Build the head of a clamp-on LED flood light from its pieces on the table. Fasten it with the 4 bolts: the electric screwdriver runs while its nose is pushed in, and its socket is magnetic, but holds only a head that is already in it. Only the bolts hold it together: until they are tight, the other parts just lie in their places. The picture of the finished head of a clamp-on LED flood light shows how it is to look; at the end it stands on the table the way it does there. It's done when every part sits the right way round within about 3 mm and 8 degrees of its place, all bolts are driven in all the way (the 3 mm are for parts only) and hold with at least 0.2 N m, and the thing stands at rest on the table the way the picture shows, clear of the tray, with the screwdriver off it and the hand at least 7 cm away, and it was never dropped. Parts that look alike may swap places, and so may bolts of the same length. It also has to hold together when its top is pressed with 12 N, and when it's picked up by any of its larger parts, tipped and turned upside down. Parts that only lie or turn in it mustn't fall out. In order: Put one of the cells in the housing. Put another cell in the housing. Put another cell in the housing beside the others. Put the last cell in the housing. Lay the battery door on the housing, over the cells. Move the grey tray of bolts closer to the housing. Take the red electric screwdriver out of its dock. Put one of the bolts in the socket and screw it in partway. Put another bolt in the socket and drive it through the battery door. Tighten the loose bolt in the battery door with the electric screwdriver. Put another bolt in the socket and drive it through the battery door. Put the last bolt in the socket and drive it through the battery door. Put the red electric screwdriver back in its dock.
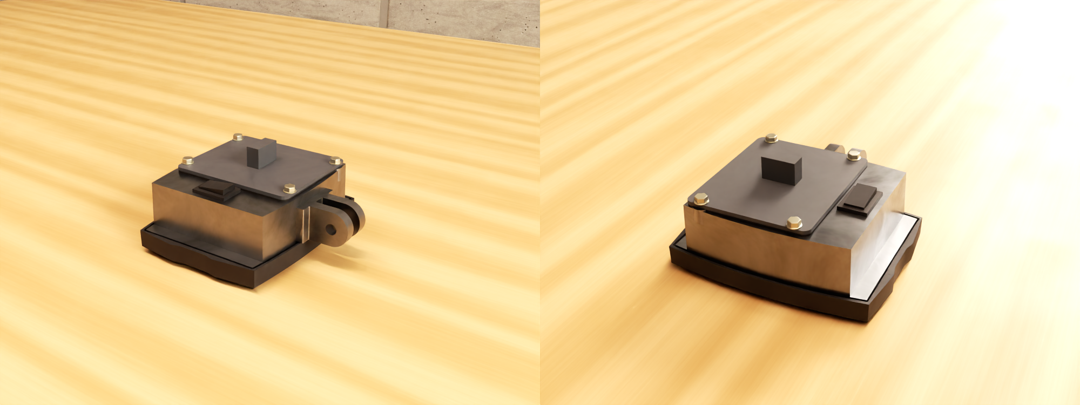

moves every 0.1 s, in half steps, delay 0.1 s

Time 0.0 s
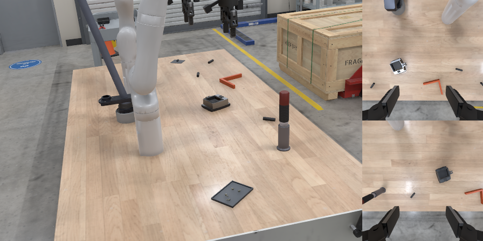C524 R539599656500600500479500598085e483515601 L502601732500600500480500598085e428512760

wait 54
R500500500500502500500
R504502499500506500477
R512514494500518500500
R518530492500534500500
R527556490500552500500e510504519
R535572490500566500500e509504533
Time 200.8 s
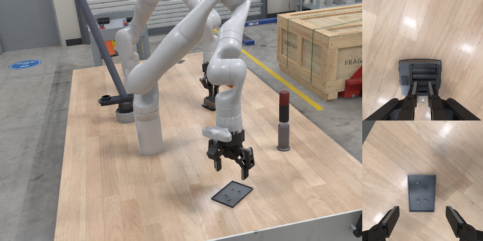C524 R524671518500600500423500563085e537549584 L523673693500600499417500444018e483535728

L500512502
hold
L497512503
hold
L496510501
hold
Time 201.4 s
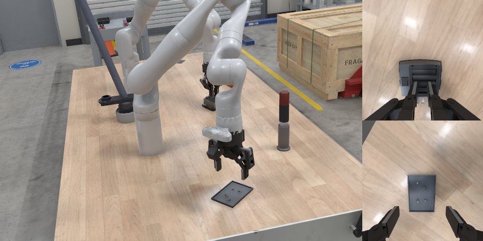C524 R524671518500600500423500563085e537549584 L523673692501600500417501444018e482535727

hold
L494512501
hold
L492510500
hold
L492512498499500504500
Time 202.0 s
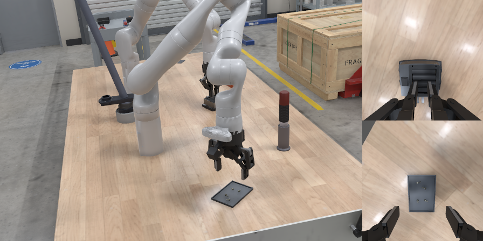C524 R524671518500600500423500563085e537549584 L522673692501600500417501444019e482535727

hold
hold
L492512500
hold
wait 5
Le516508512
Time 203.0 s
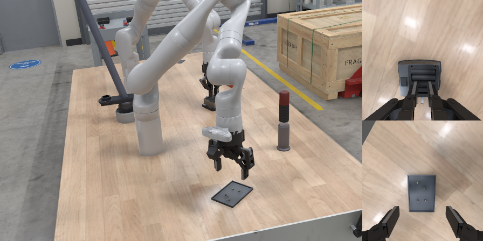C524 R524671518500600500423500563085e537549584 L522673692501600500417501444019e482535727

hold
hold
hold
hold
hold
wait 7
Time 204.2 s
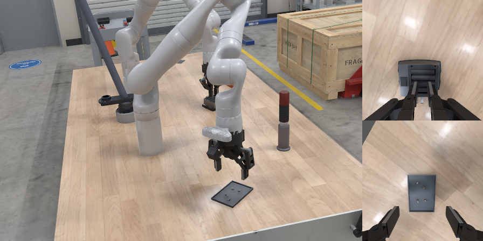C524 R524671518500600500423500563085e537549584 L522673692501600500417501444019e483535728

hold
hold
hold
hold
hold
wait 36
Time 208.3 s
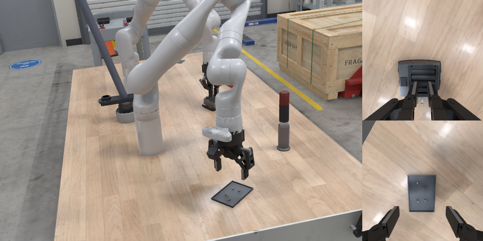C524 R524671518500600500423500563085e537549584 L522673692501600500417501444019e483535728

hold
hold
hold
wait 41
L494508501
L494506501
